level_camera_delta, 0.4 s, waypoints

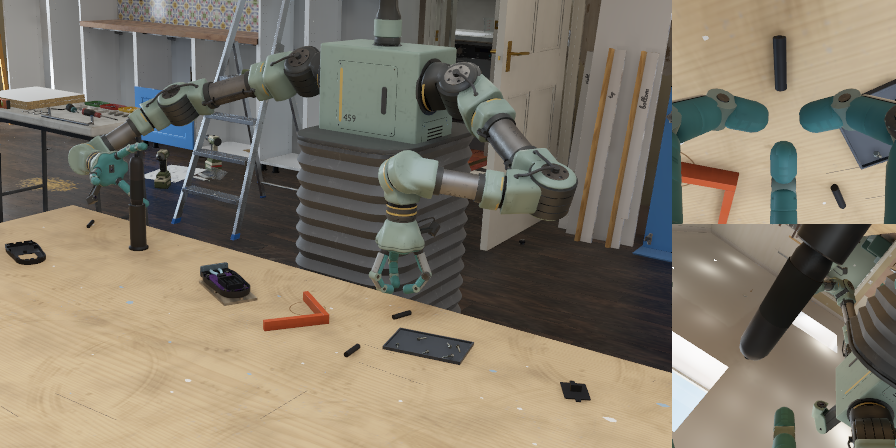R -487 523 2069, 63 0 -78, 78 0 63, 142, tips 0 -82 146, 71 41 147, -71 41 147. L 140 628 1629, 0 100 0, 92 0 -39, 23, tips 0 19 133, 17 -10 133, -17 -10 133. Base. Camera 689, 1 29 96, 100 -3 0

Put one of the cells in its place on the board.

R500500500500500500500t500500500i500500500m500500500 L498553503500498500501t500499500i499501500m500500500 B500500500
